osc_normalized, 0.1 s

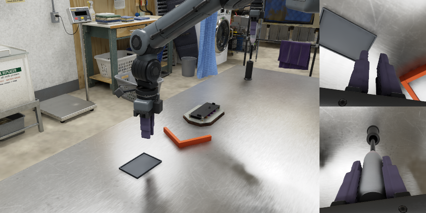R 107 -617 279, -1 0 -100, -32 -95 0, 31. L 551 312 86, 0 0 -100, -22 -97 0, 16. Base. Camera 399 1101 513, 13 -91 -39, -99 -14 0

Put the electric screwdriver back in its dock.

[0.003, -0.002, -0.056, -0.007, -0.001, 0.000, 1.00, 0.000, 0.000, 0.000, 0.000, 0.000, 0.000, 0.66, 0.000, 0.000, 0.000]
